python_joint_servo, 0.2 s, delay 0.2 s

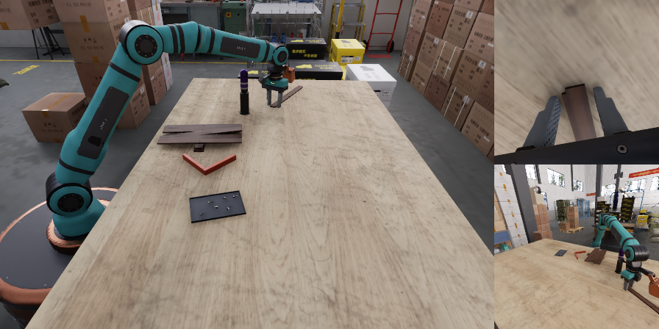R joints -23 33 74 0 73 -26, 894 350 12, 1 0 -100, -75 66 0, 42. Base. Camera 601 -898 572, 10 81 -58, 99 -14 -1
arm.servo_j([-0.397, 0.574, 1.286, -0.002, 1.274, -0.456])
arm.gripper.move(0.042)
base.move(0.000, 0.000, 0.000)

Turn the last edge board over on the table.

arm.servo_j([-0.397, 0.574, 1.284, -0.003, 1.277, -0.456])
arm.gripper.move(0.036)
